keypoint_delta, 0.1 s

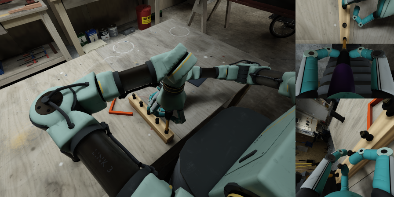R -16 559 385, -73 37 -57, 30 93 23, 10, tips 0 0 147, 17 10 109, -16 10 108. L 57 460 281, -1 100 0, 39 0 92, 26, tips 0 21 132, 19 -11 133, -17 -11 133. Base. Camera 661, -4 78 62, 100 5 0

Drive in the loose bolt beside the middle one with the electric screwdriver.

R500500500499496499501505501t500501500i500500500m500500500 L500514499494500488506500516t500500500i492504494m506503496 B500500500
